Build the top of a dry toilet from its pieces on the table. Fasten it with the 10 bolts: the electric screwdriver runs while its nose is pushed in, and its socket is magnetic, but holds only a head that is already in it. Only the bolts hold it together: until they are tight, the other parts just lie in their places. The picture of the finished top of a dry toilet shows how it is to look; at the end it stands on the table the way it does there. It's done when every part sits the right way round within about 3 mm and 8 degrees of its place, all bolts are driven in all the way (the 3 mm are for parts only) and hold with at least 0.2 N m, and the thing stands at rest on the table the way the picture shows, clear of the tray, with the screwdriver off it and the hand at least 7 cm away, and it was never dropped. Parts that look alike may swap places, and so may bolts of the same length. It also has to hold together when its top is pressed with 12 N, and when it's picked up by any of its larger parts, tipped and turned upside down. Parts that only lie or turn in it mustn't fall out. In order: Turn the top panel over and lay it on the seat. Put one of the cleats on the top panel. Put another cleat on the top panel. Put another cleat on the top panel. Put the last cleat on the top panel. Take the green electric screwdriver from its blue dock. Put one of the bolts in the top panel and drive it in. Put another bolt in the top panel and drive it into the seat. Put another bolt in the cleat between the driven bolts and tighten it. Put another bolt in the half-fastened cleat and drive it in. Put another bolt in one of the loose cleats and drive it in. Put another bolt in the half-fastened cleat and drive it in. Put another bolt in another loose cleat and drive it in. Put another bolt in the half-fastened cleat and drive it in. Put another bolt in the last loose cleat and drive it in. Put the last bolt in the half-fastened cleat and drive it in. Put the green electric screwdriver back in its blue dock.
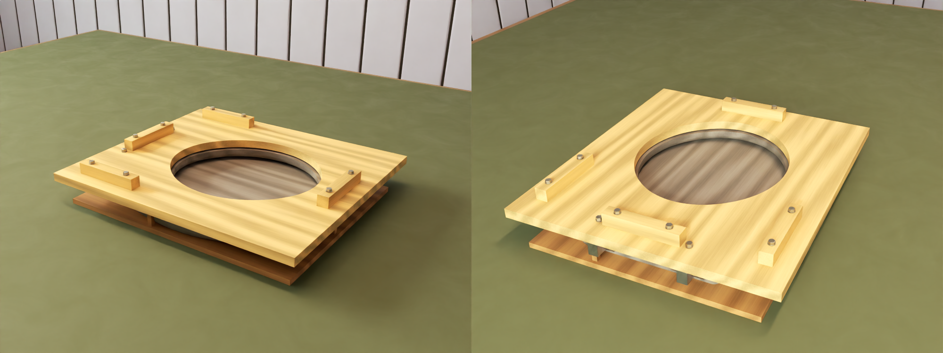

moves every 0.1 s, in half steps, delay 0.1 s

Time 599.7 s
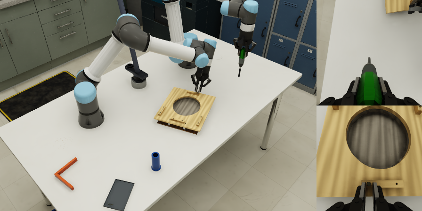C541 R553784615476588458409494540011 L618735636500600498415501553030

hold
hold
hold
hold
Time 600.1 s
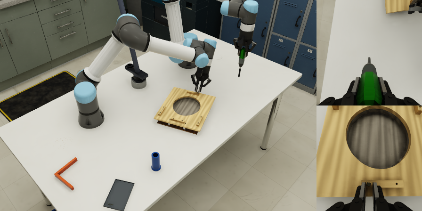C541 R553784615476588458409494540011 L618736636500600498415501553030

hold
hold
hold
hold
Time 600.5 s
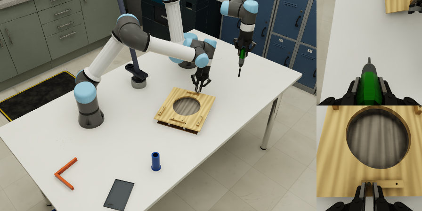C541 R553784615476588458409494540011 L618735636500600498415501553030

hold
hold
hold
hold
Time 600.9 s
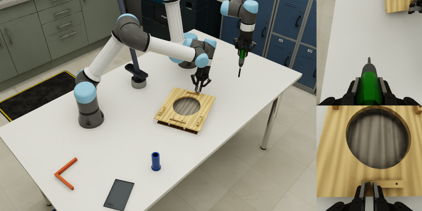C541 R553784615476588458409494540011 L618735636500600498415501553030

hold
hold
hold
hold
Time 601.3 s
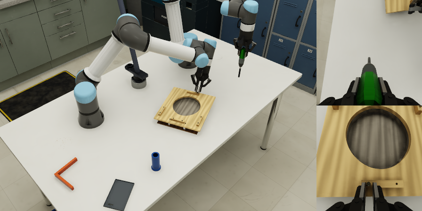C541 R553784615476588458409494540011 L618736636500600498415501553030

hold
hold
hold
hold
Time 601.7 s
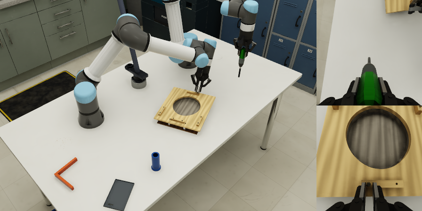C541 R553784615476588458409494540011 L618735636500600498415501553030

hold
hold
hold
hold
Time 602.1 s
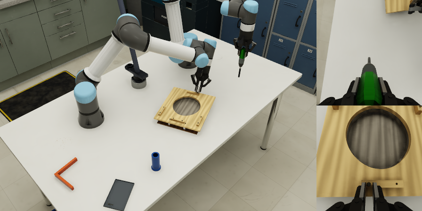C541 R553784615476588458409494540011 L618735636500600498415501553030

hold
hold
hold
hold
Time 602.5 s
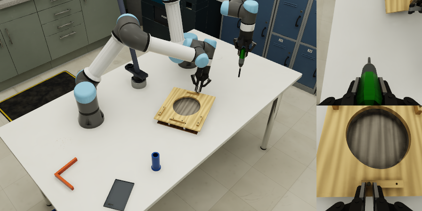C541 R553784615476588458409494540011 L618735636500600498415501553030

hold
hold
hold
hold
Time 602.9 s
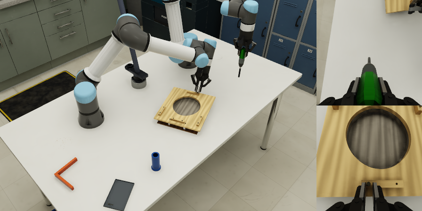C541 R553784615476588458409494540011 L618736636500600498415501553030

hold
hold
hold
hold
